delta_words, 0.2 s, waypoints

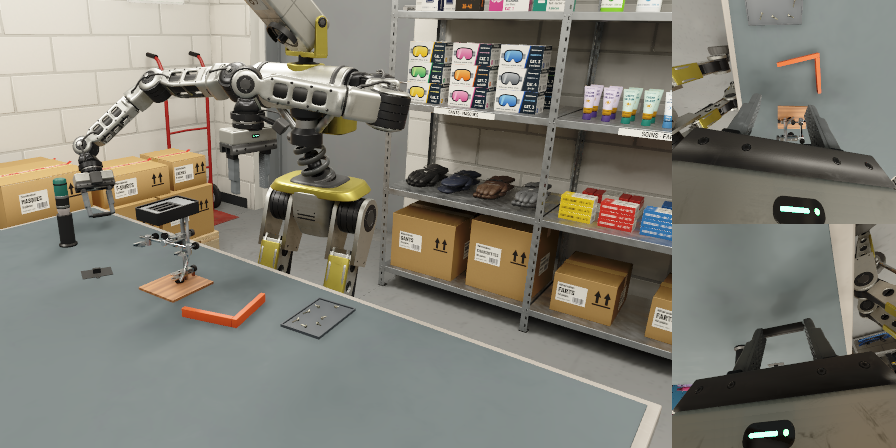R -701 551 1663, 30 85 -44, 82 1 57, 54. L -173 321 1160, 0 100 0, -72 0 -70, 62. Base. Camera 595, 1 33 94, 100 -2 0

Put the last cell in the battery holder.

R up 11 tipaway 0 close 7 L tipaway 0
